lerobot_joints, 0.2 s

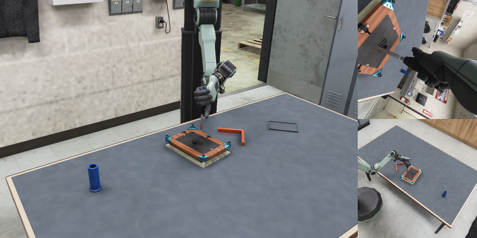R joints -6 26 104 -48 -75 -43, 718 -139 217, 10 -93 -36, 99 14 -9, 0, tips 81 114 94, 28 40 87, 7 37 71, -16 37 60. Torso joints 537. Base. Camera 2132 -265 836, -90 5 -44, 5 100 1
{"j1.pos": -5.7, "j2.pos": 25.7, "j3.pos": 103.7, "j4.pos": -48.0, "j5.pos": -75.4, "j6.pos": -43.3, "grip.pos": 0, "thumb_x.pos": 81.0, "thumb_y.pos": 114.3, "thumb_z.pos": 94.4, "index_x.pos": 27.8, "index_y.pos": 39.8, "index_z.pos": 87.0, "middle_x.pos": 7.2, "middle_y.pos": 36.8, "middle_z.pos": 71.3, "ring_x.pos": -15.7, "ring_y.pos": 37.3, "ring_z.pos": 60.0, "t1.pos": 536.6, "forward.pos": 0.0, "left.pos": 0.0, "turn_left.pos": 0.0}

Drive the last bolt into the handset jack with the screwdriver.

{"j1.pos": 0.2, "j2.pos": 22.1, "j3.pos": 110.9, "j4.pos": -35.2, "j5.pos": -71.1, "j6.pos": -53.1, "grip.pos": 0, "thumb_x.pos": 79.0, "thumb_y.pos": 114.5, "thumb_z.pos": 95.8, "index_x.pos": 28.1, "index_y.pos": 40.5, "index_z.pos": 80.4, "middle_x.pos": 6.9, "middle_y.pos": 40.6, "middle_z.pos": 69.3, "ring_x.pos": -15.6, "ring_y.pos": 39.0, "ring_z.pos": 58.3, "t1.pos": 536.7, "forward.pos": -0.2, "left.pos": 0.0, "turn_left.pos": 0.0}
